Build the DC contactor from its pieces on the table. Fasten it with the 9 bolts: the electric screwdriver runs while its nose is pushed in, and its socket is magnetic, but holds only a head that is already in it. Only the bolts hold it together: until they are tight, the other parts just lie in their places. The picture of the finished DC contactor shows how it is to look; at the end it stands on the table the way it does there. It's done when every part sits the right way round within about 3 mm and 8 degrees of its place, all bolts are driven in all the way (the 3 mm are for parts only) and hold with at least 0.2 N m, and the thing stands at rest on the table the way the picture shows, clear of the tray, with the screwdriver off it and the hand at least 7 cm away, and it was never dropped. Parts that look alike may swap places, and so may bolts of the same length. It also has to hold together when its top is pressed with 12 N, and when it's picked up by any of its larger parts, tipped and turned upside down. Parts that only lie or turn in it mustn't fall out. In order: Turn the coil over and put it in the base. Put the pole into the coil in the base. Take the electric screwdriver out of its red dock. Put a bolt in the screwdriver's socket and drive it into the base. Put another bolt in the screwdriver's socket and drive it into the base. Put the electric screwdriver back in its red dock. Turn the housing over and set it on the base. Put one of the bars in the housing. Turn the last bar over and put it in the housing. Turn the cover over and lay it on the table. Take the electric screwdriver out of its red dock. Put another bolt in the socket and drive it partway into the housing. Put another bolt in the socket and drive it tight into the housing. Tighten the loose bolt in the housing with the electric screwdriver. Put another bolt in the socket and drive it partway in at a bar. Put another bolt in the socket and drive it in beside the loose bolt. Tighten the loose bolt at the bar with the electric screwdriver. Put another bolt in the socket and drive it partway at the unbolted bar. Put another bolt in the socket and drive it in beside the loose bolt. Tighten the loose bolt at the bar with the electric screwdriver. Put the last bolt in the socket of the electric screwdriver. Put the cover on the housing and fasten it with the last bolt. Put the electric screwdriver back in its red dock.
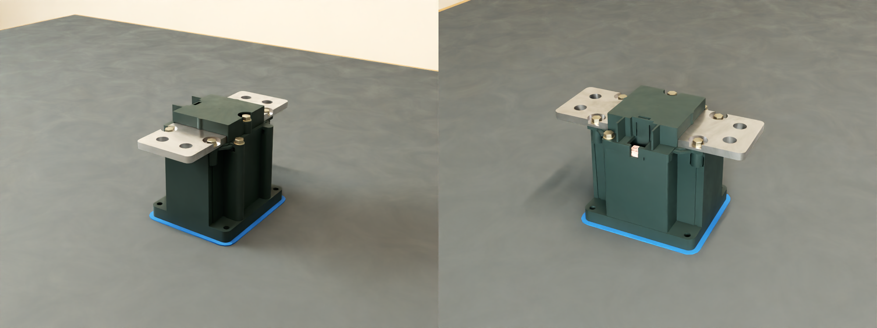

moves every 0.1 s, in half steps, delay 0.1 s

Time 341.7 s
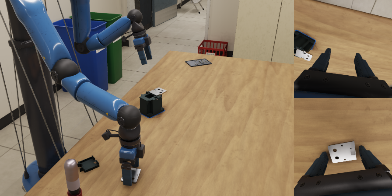C528 R482685456499600501522499598087e422609506 L496645628525596491536499593066e412627643

R500500500
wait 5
R498498501
hold
hold
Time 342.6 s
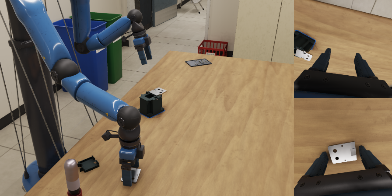C528 R482685456500600501522499598087e422609506 L496645628525596491536499593066e412627643

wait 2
R500500500500498500460
R500500500500498500460
R500500500500500500460
R500498500500500500460
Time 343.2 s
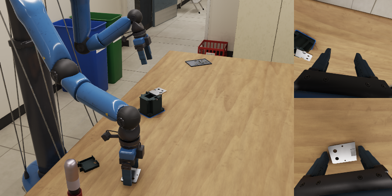C528 R481685456500600501521499598075e422609506 L496645628525596491536499593066e412627643

R500498500500500500460
R500498500500500500490
R500498500500500500490
R500498500500500500490
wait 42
R500492500 L496500495496500501500
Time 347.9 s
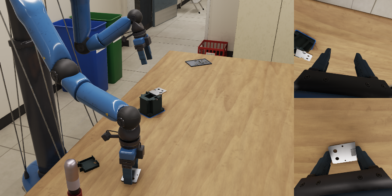C528 R482685456499600501521499598069e422609506 L496645628525596491536499593066e412627643

R498482501 L492498488491500505506
R497470509503500497500 L487498477484500509500
R496458520506498494500 L481496464476500511500
R493450538512494490500 L473496452469500516500
